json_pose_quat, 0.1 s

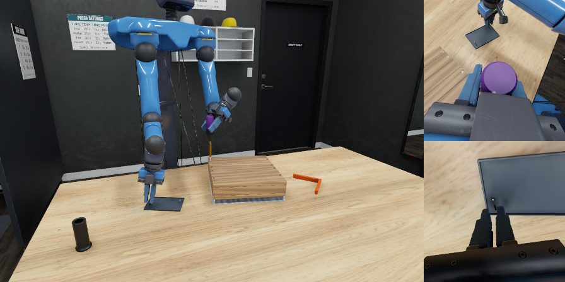R 486 -506 799, 0 -21 -98, 70 70 -15, 12. L 474 -160 1025, -6 -77 -63, -100 8 0, 41. Base. Camera 1286 -963 1317, -67 68 -30, 72 70 -1
{"right": {"position": [0.486, -0.506, 0.799], "rotation": [0.042, 0.377, 0.920, -0.099], "gripper": 0.012}, "left": {"position": [0.474, -0.160, 1.025], "rotation": [0.315, 0.611, -0.664, 0.293], "gripper": 0.041}, "base": [0.000, 0.000, 0.000]}

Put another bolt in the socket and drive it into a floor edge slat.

{"right": {"position": [0.486, -0.507, 0.791], "rotation": [0.051, 0.376, 0.919, -0.103]}, "left": {"position": [0.474, -0.159, 1.026], "gripper": 0.031}}
